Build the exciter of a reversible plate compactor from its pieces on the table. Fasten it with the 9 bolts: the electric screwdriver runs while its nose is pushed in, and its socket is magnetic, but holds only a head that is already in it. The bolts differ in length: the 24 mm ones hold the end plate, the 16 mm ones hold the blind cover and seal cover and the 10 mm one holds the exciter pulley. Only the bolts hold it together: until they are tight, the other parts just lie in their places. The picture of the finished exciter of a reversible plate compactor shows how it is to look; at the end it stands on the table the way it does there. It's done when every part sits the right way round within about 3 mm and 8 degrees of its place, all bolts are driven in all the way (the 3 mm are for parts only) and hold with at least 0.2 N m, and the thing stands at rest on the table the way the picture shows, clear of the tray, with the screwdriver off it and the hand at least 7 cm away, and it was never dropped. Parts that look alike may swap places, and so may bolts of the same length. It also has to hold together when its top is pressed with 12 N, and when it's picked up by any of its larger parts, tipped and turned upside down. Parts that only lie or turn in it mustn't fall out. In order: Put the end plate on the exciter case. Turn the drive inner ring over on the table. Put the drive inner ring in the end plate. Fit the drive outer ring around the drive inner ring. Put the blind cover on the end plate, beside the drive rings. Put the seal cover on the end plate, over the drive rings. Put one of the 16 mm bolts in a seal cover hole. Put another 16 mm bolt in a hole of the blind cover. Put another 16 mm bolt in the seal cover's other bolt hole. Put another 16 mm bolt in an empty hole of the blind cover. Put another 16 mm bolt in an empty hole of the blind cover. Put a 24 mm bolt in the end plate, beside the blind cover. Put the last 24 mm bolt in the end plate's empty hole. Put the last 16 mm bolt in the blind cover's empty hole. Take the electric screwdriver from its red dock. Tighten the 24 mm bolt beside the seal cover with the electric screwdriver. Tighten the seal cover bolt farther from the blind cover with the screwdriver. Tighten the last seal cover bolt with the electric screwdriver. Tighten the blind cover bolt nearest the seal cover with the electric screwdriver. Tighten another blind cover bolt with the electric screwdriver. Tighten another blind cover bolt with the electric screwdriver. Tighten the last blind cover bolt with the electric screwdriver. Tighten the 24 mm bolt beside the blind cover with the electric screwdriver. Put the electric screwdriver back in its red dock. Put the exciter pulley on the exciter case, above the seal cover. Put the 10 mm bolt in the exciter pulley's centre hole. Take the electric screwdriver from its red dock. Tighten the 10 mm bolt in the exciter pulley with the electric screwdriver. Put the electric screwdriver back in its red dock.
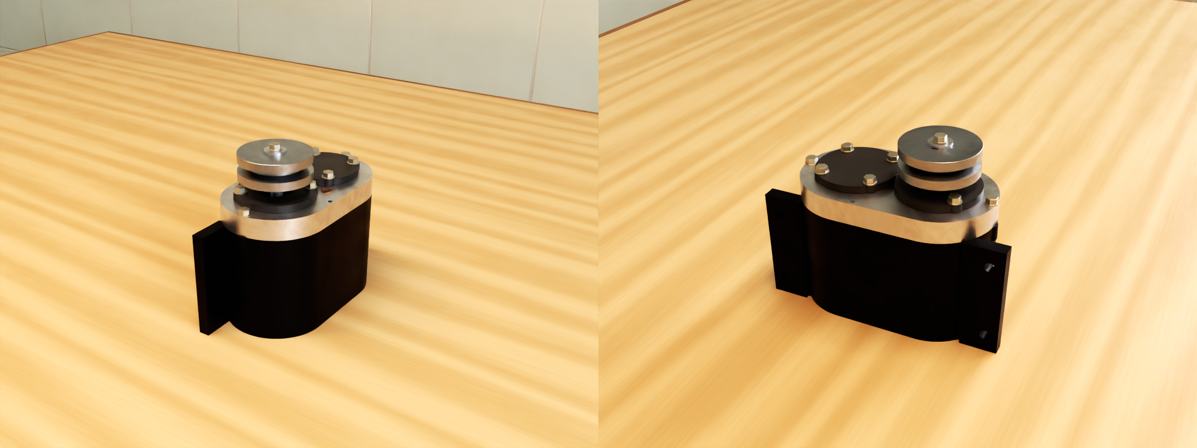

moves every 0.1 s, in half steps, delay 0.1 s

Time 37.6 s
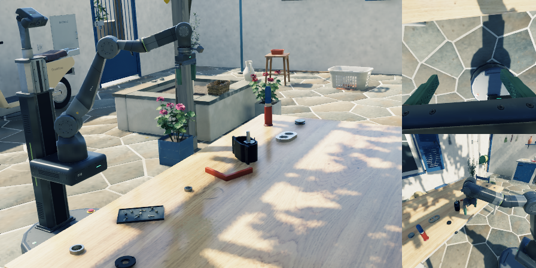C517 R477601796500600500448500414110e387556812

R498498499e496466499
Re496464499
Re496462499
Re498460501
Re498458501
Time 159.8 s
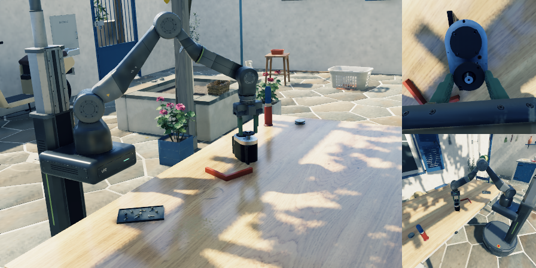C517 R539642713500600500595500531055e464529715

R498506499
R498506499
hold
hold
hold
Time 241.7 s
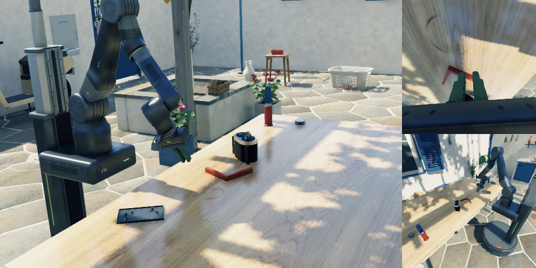C517 R477644644538587530412523542012e429509663

R440522417489494522500
R440528417489494522500
R440528417487494522500
R440526419489494522500
R446524426491494519500
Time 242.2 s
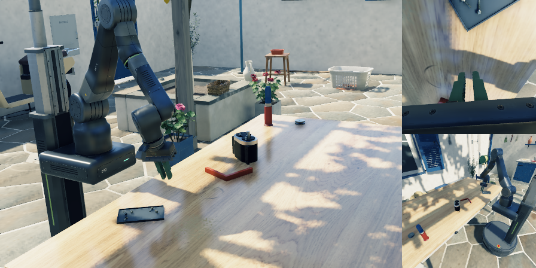C517 R459651619517596522407508535012e428515650

R455526436490496517500
R469532455493498512500
R481546476496498507500
R491550490
R496542499
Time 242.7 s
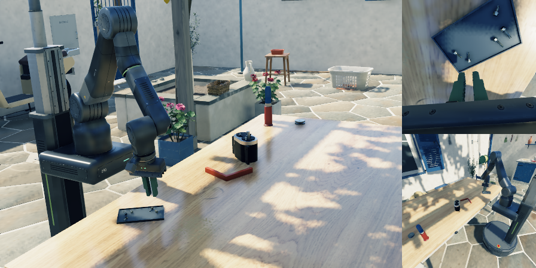C517 R450659606506598517405500532012e430522642

R498524501
R499510502
hold
hold
hold
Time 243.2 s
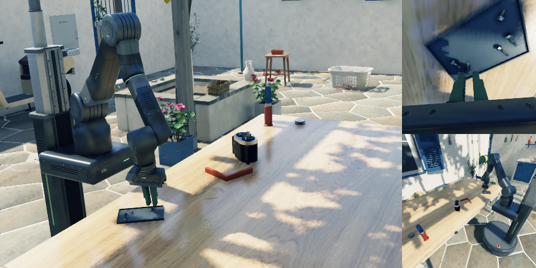C517 R449665606505598517405500532012e433526639

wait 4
R501504502500504500500
R502510501500508500500
R502514501
R501514502
R499508502
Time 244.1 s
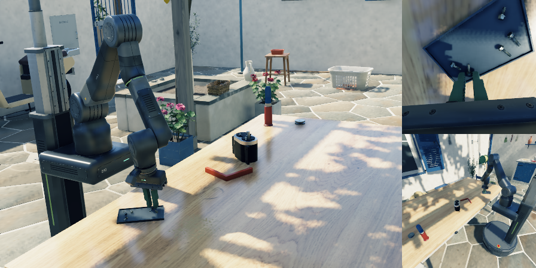C517 R450668606506598517406499535012e434527637

hold
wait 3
R500500500500500500488
hold
R499498502
R499498502
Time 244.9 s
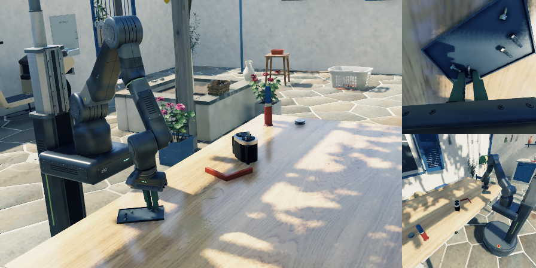C517 R450668606506598517406499535012e434528637

hold
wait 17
R501496502
R501484502
R501468502498498499500
R503454510496494499500
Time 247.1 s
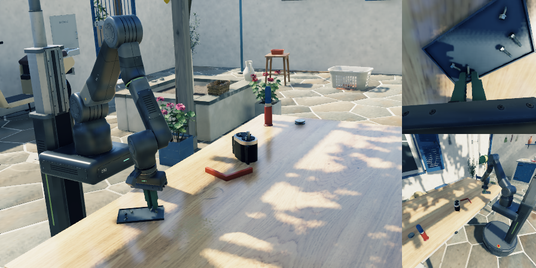C517 R450667606506598517406500535008e433527638

R508450523492486500500
R519458540486470502500
R529470559478454504500
R533478568475444507500
R534482571474440509500
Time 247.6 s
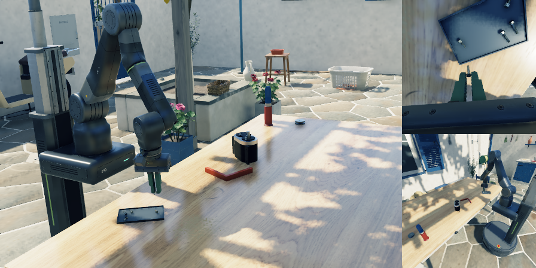C517 R454656613502600507401501514008e433517652

R537482573475438513500
R539482574475438515500
R538482570478440517500
R538484568479440520500
R538480564480440524500
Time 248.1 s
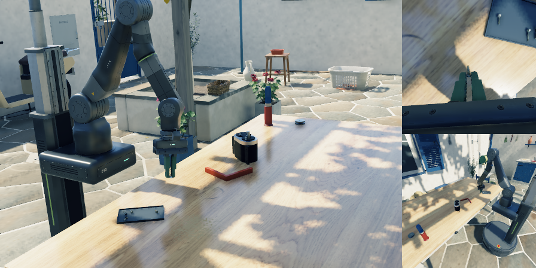C517 R465652633492598482410485459008e440512673

R540476564480442526500
R540476564482442526500
R541478566483442528500
R541480566481444530500
R543478567481446530500
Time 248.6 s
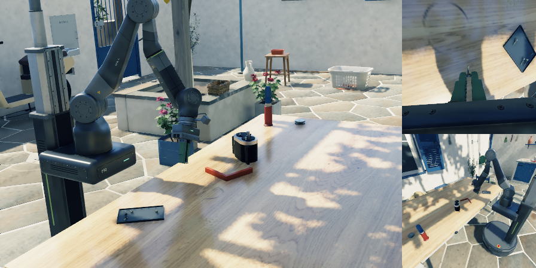C517 R477645652486588455457454423008e447513696

R545478566481446530500
R547478564482446532500
R546478562482448532500
R546478562480450533500
R549478563478452533500
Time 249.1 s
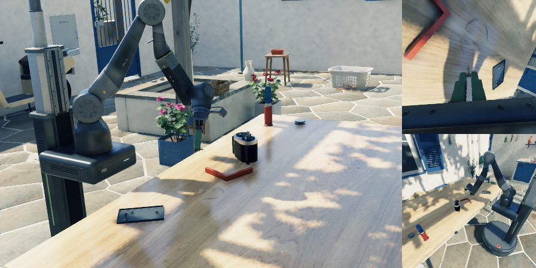C517 R490639670489574434514435425008e451517713

R553482564478454533500
R553482564478454533500
R552484567476456534500
R552484567474458532500
R553482566472460533500
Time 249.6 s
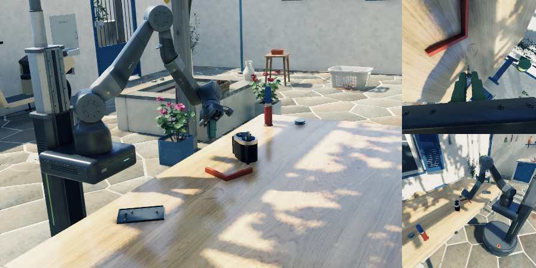C517 R503635686499558419558434452008e455524726

R553482566470462533500
R554484568468464534500
R554486568466466534500
R555488570464470535500
R553488572463474537500
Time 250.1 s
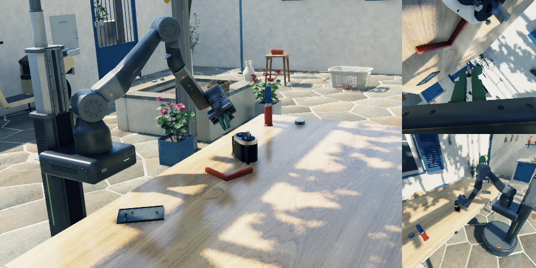C517 R519631705515535407587451495008e460537741

R552486575461476538500
R554488574460480536500
R552492569461484533500
R541502557468488527500
R528514542477492521500
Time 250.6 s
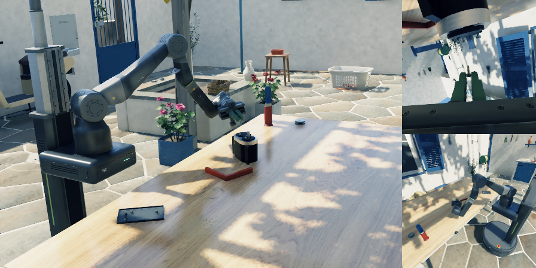C517 R534628725526508404596487525008e466555753

R517532522487496512500
R507544509493498506500
R501542502
R498530501
R498514499
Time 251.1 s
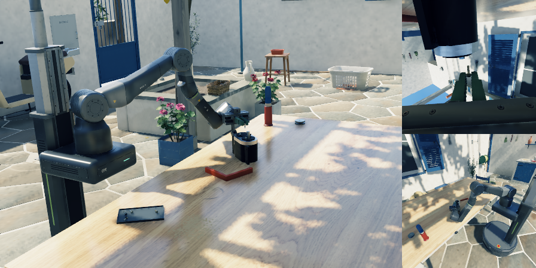C517 R538637732529499404596502529008e470569757

hold
hold
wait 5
R498500499
R499500496501500502500
R499502496499500502500
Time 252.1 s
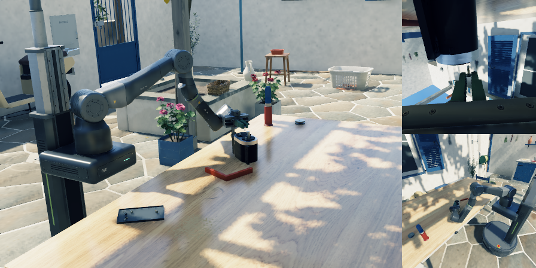C517 R538639732529499404596501529008e470570758

R497502497
R498504499
R498506499
hold
hold
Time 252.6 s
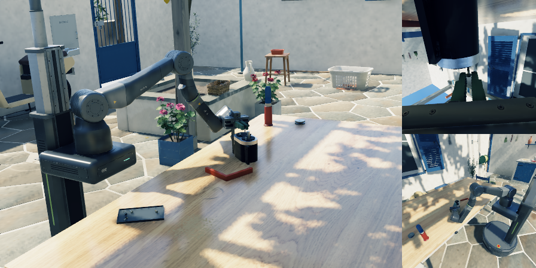C517 R538641731529499404596503529008e470572758

hold
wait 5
R498504501
R498508501
R498508499
R498504499500500500514
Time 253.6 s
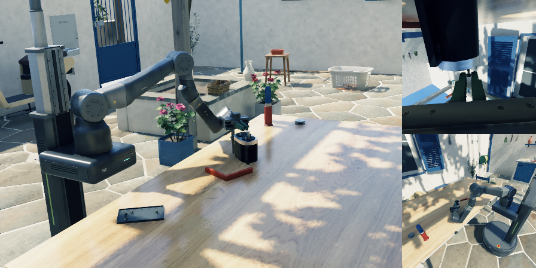C517 R538642731529499404596503529008e471573758

R498502499500500500504
hold
hold
hold
hold
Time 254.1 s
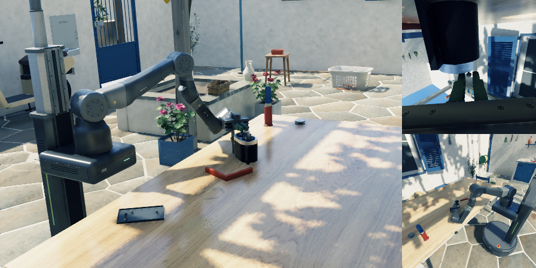C517 R538642731529499404596503529012e471573758

hold
hold
hold
hold
hold
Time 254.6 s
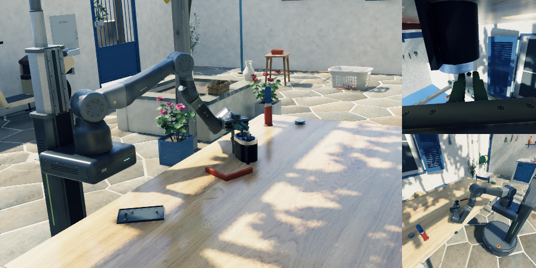C517 R538642731529499404596503529012e471573758

hold
hold
hold
hold
hold
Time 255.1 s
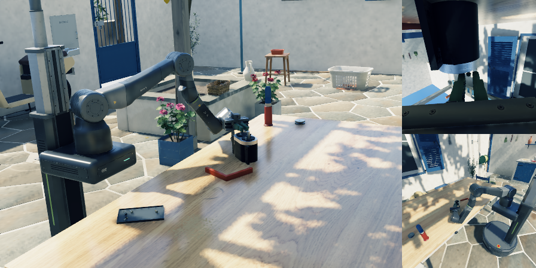C517 R538642731529499404596503529012e471573758

hold
hold
hold
hold
hold
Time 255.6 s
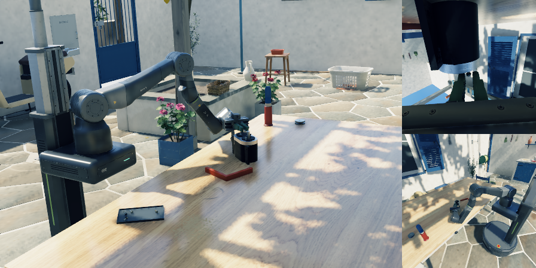C517 R538642731529499404596503529012e471573758

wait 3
R498488501
R498472499
R494458493502500501500
R489450484505502503500
R474456468510504508500
R460472451516508512500
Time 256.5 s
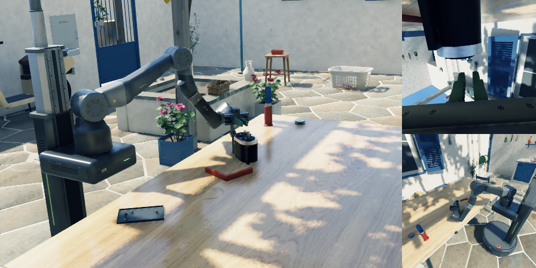C517 R536634729528502404596504528012e468561755

R449486435521510517500
R441496423525512522500
R436502418525512524500
R432506419527512524500
R434508419527512524500
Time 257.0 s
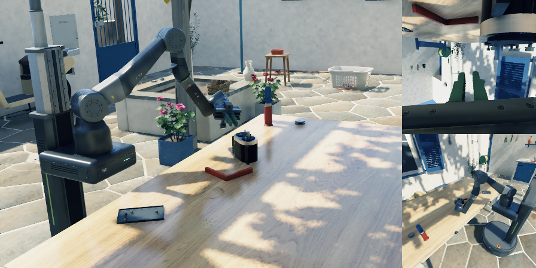C517 R522632710517526405596516522012e462541744

R436508418527514524500
R436508420525514522500
R436506420525512522500
R436506420527510522500
R434508419526510520500
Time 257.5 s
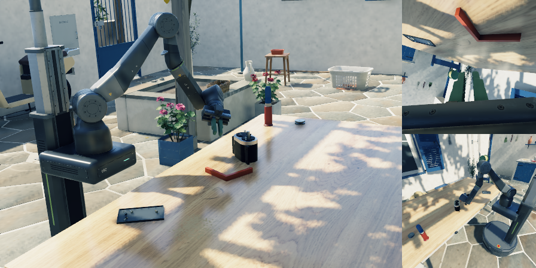C517 R505634688498550414593532517012e457527728

R434508419525508516500
R435508421525508514500
R432510419527506513500
R433512417526504512500
R433512417525504510500
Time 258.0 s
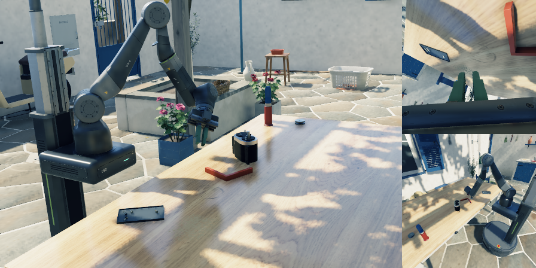C517 R489637668485567427589541519012e453518713

R433514421525504508500
R433514421524504506500
R435512421526502503500
R435512421525500499500
R435514422524500497500
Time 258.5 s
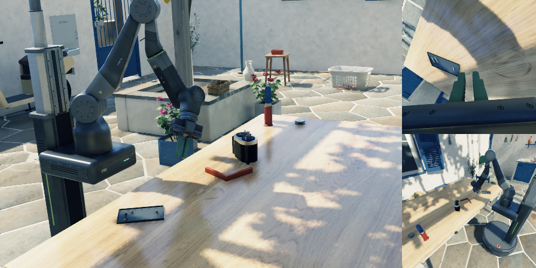C517 R471641646478581446587541527012e445512693

R435518422524500497500
R435520422526500495500
R433522423525500493500
R433520423525498491500
R435520422525498491500
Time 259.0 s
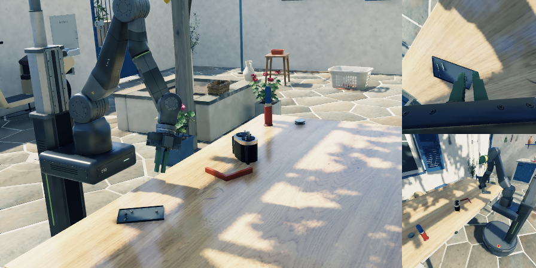C517 R453646625482593467589530536012e436510672

R435520422523498494500
R435520422523498494500
R435520422523498494500
R442522433521500494500
R454524446517498495500
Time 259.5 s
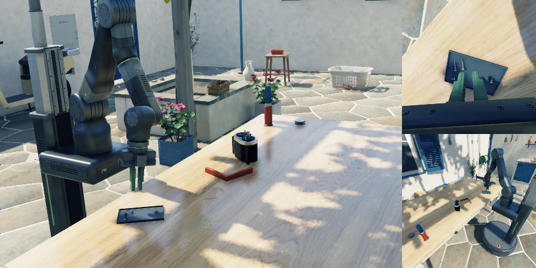C517 R436652604490599489590514542012e426513651

R472532466512498497500
R488544485506500498500
R497544497
R500532500
R500518500
